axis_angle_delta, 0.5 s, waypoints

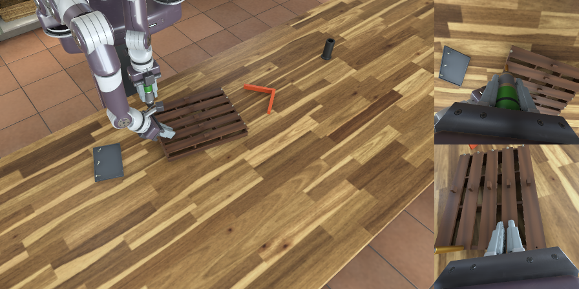R 406 -13 61, 1 67 -74, 100 0 0, 10. L 305 -31 170, 0 -1 -100, 0 100 -1, 34. Base. Camera 1205 -315 1022, -54 34 -77, 52 85 1

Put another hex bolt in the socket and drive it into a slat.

right position: 0.0 0.0 0.0; rotation: 0.52 0.85 0.00 0.1
left position: 0.0 0.0 0.0; rotation: -0.46 0.88 -0.06 0.1; gripper: 0.0
base: 0.0 0.0 0.0
